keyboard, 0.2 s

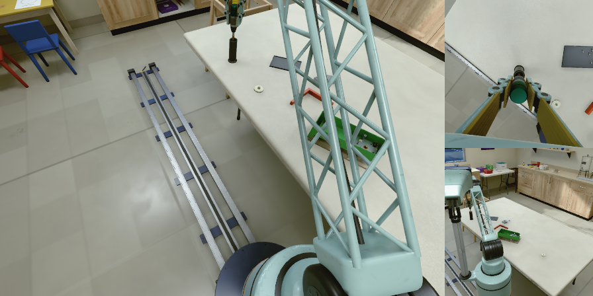R 52 456 990, -1 100 0, 88 0 -47, 33. Base. Head 2 57. Camera 664, 0 84 55, 100 0 0

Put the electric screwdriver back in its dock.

> f23 w1 x32
